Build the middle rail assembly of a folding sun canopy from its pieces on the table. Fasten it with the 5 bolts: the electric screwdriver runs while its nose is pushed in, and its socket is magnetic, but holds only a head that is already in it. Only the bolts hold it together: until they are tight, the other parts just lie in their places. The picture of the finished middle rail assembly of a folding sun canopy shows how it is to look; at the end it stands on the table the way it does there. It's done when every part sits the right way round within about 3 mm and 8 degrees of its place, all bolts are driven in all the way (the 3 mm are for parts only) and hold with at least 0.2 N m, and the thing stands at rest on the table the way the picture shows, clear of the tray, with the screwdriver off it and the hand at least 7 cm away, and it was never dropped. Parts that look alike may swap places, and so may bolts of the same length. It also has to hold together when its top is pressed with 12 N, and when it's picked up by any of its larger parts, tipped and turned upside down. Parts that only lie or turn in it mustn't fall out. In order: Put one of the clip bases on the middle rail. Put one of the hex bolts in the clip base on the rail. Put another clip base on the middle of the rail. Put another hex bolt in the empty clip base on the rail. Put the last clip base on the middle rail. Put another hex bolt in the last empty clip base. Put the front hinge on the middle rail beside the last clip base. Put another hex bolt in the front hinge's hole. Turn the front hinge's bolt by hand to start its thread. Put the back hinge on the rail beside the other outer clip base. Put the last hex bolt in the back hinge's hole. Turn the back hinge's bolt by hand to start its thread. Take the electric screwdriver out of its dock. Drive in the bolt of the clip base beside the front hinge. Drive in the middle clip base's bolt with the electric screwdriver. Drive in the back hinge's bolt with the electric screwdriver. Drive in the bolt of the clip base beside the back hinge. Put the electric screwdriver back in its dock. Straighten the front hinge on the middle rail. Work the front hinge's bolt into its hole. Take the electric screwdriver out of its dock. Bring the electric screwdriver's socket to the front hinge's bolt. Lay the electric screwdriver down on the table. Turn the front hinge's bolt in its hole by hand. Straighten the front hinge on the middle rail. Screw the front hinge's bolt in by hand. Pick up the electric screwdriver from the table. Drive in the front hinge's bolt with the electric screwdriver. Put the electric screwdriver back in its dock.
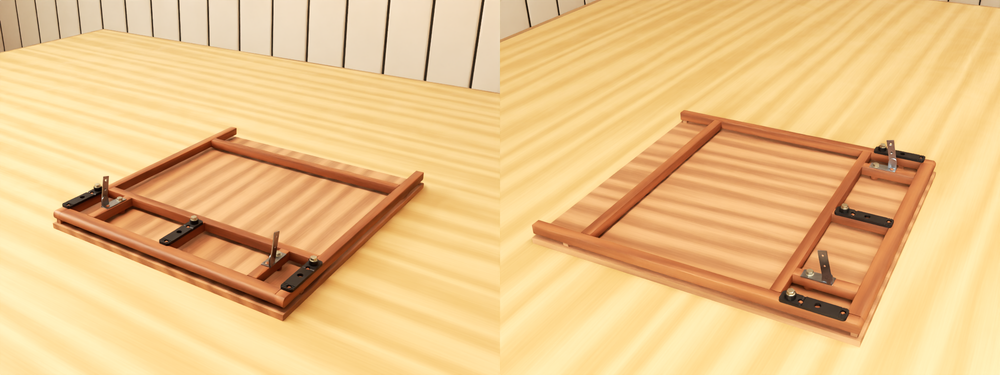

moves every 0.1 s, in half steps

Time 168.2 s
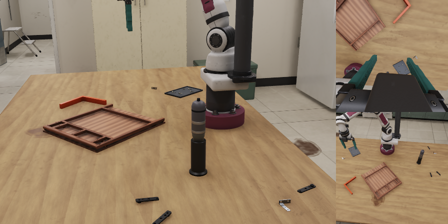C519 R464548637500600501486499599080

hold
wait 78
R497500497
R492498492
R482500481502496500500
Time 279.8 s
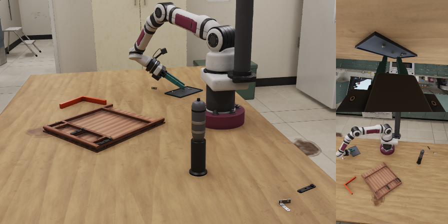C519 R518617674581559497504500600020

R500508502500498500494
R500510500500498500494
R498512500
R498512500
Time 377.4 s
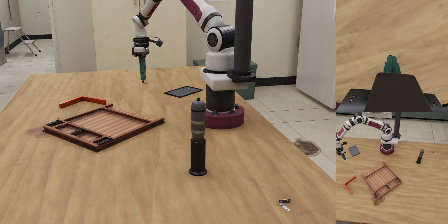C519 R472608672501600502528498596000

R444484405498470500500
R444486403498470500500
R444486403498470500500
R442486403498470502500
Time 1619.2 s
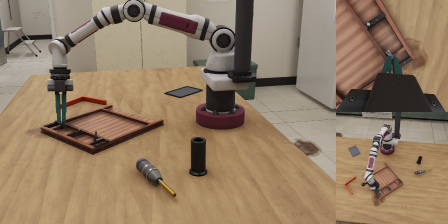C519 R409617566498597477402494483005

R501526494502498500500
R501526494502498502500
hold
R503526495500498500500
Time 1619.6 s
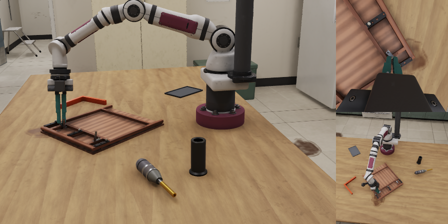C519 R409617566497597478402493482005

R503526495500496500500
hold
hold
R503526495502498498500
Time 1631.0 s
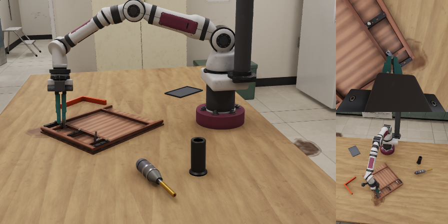C519 R409617566498598478402493481005

R503526495500498500500
R503526495500498500500
hold
R503526495500496500500
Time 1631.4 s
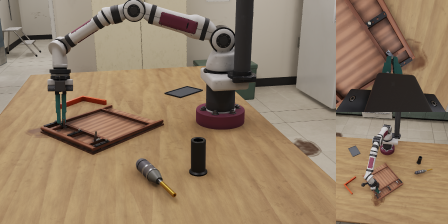C519 R409617566497597478402493480005

hold
hold
R503528495502498498500
R503528495502496498500
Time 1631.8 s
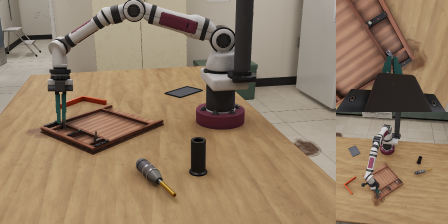C519 R409617566497597478403493479005

hold
R503528495500498500500
R503528495500498500500
R503528495500496500500
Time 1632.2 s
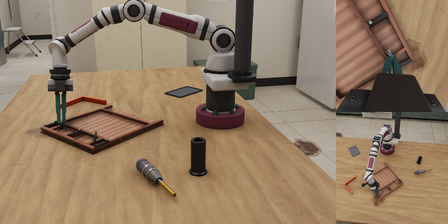C519 R409617566497597478403492477005

hold
hold
R503526497502498498500
R503526497502496500500
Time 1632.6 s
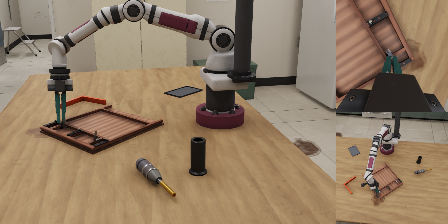C519 R409617566498597478403492476005

hold
hold
R503526497500498498500
R503526497500496498500
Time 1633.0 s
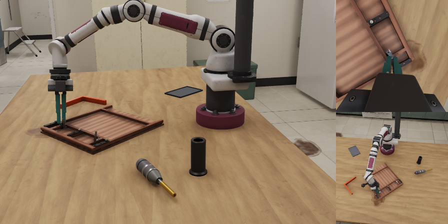C519 R409617566498597477404492474005

R503526497502496500500
hold
hold
R503526497502496498500
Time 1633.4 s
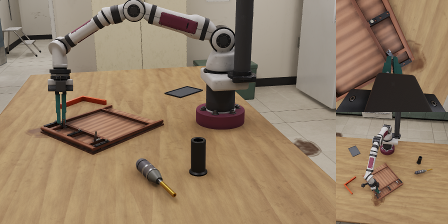C519 R409617566497597477404491473005

hold
R503526497500496500500
hold
R503526497502498500500
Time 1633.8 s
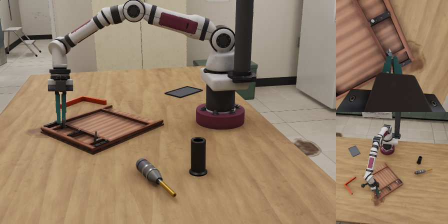C519 R409617566497597477405491471005

R503526495502496500500
hold
R503526497
hold
R503526497502496500500
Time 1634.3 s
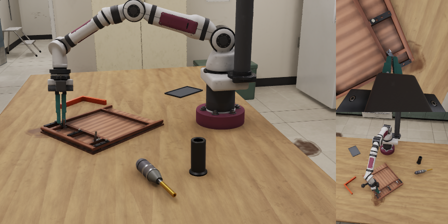C519 R409617566497597477405490470005

hold
R503526495502496498500
hold
R503526495500496500500
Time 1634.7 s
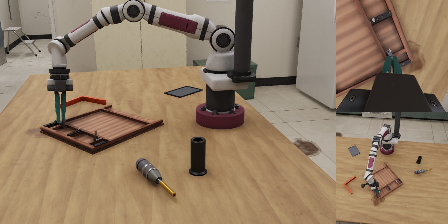C519 R409617566498598478406491468005

hold
R505526495500496500500
hold
R503526495502496498500
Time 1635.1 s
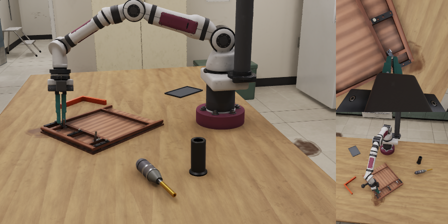C519 R409617566497597477406489467005

hold
R503528495500496500500
hold
R503528497502496500500
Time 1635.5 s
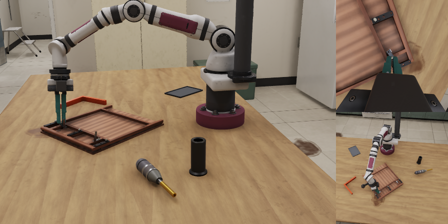C519 R409617566497597477407489466005

hold
R503528497502496500500
hold
R503528497500496500500
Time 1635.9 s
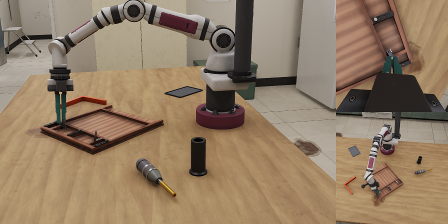C519 R409617566497597477407489464005

hold
R503528495502496498500
hold
R503528495502496500500
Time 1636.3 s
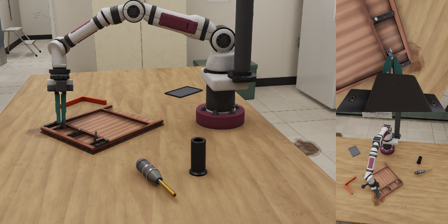C519 R409617566498597478408489463005

hold
R503528497500496500500
R503528497500496500500
R503528497502496500500
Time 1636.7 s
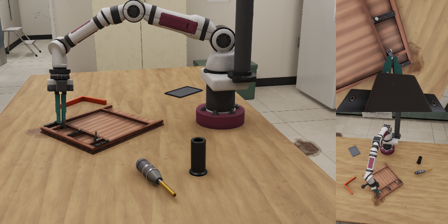C519 R409617566497597477408489462005

R503528497502496500500
hold
R503528497502496500500
hold
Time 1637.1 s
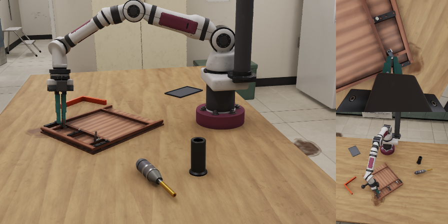C519 R409617566497597477409488460005

R503528497502496500500
R503528497502494500500
hold
hold
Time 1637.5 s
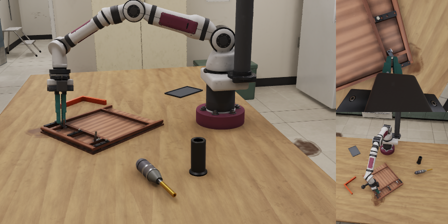C519 R409617566497597477410488458005

R503528495502496500500
R503526495
hold
R503526495500496498500
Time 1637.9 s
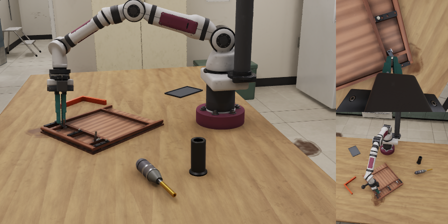C519 R409617566497597478410488458005

hold
hold
hold
hold
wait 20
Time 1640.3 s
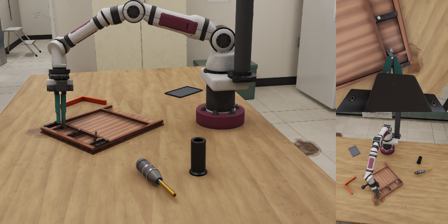C519 R409617565498597477411488457005

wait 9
R505522497502500500509
R504514499
R506508499501514496500
R506508499499550485500
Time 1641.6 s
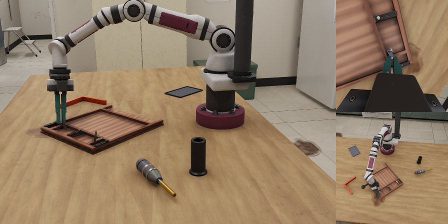C519 R409617566497597478409488460005

R508508500499584477500
R508508500498600475509
R508508500499588477500
R506508499499550485509
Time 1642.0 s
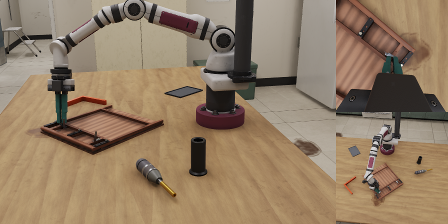C519 R410617566497597478402501520006

hold
hold
hold
R504508499500500498490
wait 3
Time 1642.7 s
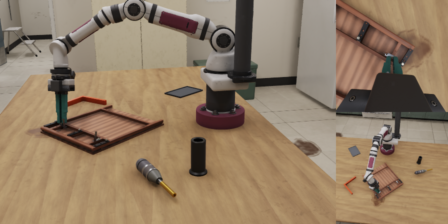C519 R410617566497597478404503527006

hold
R505510497
R505512497
R505516497500500498500
R503520497
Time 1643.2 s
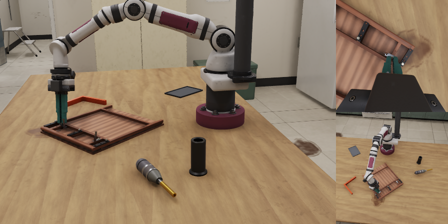C519 R410617566497597478404503527005

R503522495
R503526495
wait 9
R503526495500498498500
R503526495500496498500
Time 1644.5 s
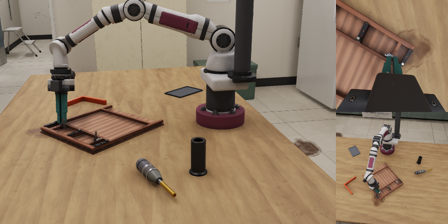C519 R410617566497597478404504527005

hold
R503526495502496500500
hold
hold
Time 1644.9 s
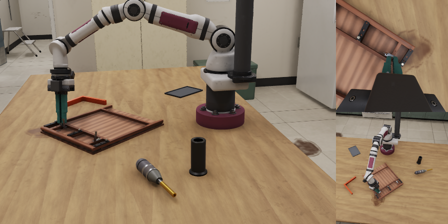C519 R410617566497597478403503526005

R503528495500496500500
hold
hold
R503528495502496498500
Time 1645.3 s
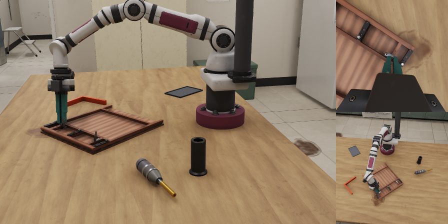C519 R410617566497597477403503524005

hold
R503526495500496500500
R503526495500496500500
hold
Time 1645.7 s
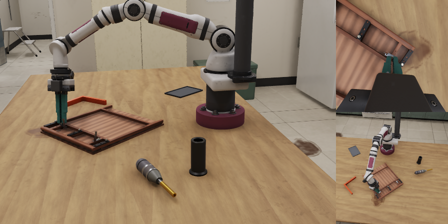C519 R410617566497597477403502523005

R503526495502496498500
R503526495502496500500
R503526495500496500500
R503526495500496500500
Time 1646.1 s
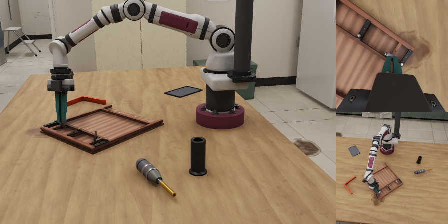C519 R410617566497597478402502521005

hold
hold
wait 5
R503526495500498498500
hold
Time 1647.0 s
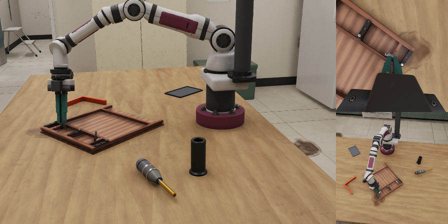C519 R410617566497597478402502520005

hold
hold
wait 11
R503526495502498500500
R503526495502496500500
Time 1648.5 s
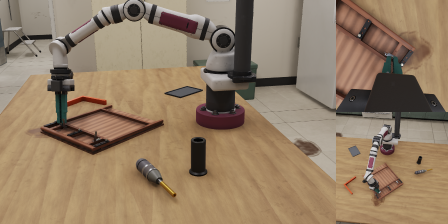C519 R410617566497597478402502520005

hold
R503526495500496498500
R503526495500496498500
R503526495500496500500
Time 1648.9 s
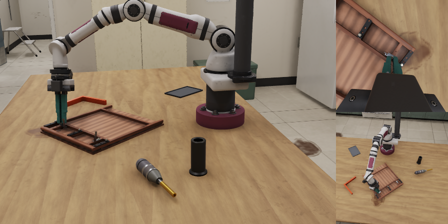C519 R410617566498597478402502518005

R503526495502496500500
hold
R503526495500496498500
R503526495500496500500
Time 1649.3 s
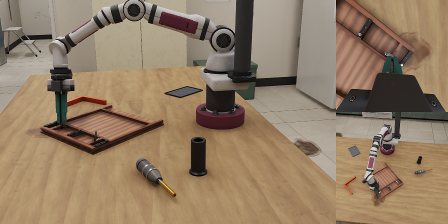C519 R410617566497597478401501517005

R503526495500496500500
R503526495502496500500
hold
R503528495500496498500
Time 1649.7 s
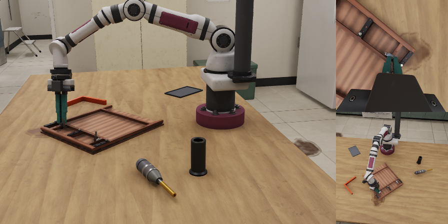C519 R410617566497597478401500515005

R503528495500494498500
hold
R503528495502496500500
hold
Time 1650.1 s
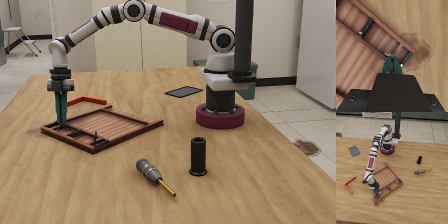C519 R410617566498597478401500513005

R503528495502496500500
hold
hold
R503528495500498498500
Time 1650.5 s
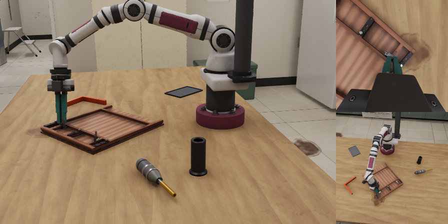C519 R410617566497597478401500512005

hold
hold
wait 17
R503528495502498500500
hold
